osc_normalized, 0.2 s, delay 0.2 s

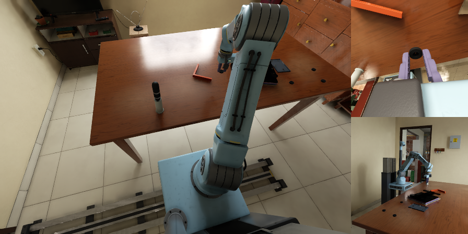R 569 -237 130, -2 1 -100, -16 -99 0, 25. Base. Camera 8 168 625, 52 -13 -84, -24 -97 0

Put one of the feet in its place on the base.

[0.045, -0.274, -0.057, 0.003, 0.001, -0.098, 1.00, 0.000, 0.000, 0.000]
